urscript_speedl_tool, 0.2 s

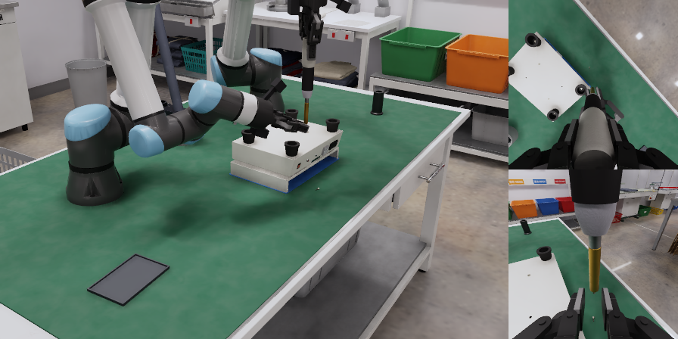R 114 502 1332, 83 40 40, 43 0 -90, 20. L 135 306 1341, 0 100 -1, 19 -1 -98, 34. Camera 704, 0 43 90, 100 -1 0

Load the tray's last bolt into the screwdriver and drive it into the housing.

speedl(in_tool([-0.001, -0.001, -0.001, 0.00, -0.02, 0.01]), a=5) # right
rq_move(195) # right
speedl(in_tool([0.000, 0.000, 0.000, 0.00, 0.00, 0.00]), a=5) # left
rq_move(181) # left
